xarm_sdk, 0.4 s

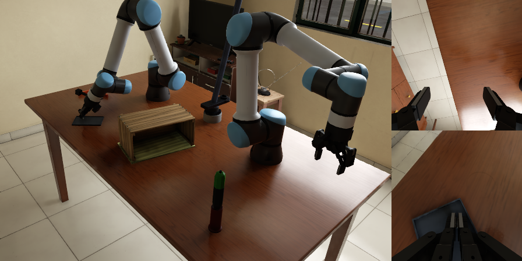R 554 -417 792, 26 -53 -81, -90 -44 1, 3. L 275 794 1021, -1 -1 -100, -21 -98 1, 84. Camera 1223 1163 1638, -60 -63 -49, -74 67 4
right.set_servo_cartesian([554.2, -417.3, 791.6, 179.5, -36.1, -63.4])
right.set_gripper_position(34)
left.set_servo_cartesian([274.8, 793.7, 1021.3, 179.6, 0.3, -12.0])
left.set_gripper_position(832)

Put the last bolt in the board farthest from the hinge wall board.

right.set_servo_cartesian([554.2, -417.4, 793.7, 179.5, -36.1, -63.4])
right.set_gripper_position(73)
left.set_servo_cartesian([274.7, 793.7, 1021.3, 179.9, 0.5, -12.0])
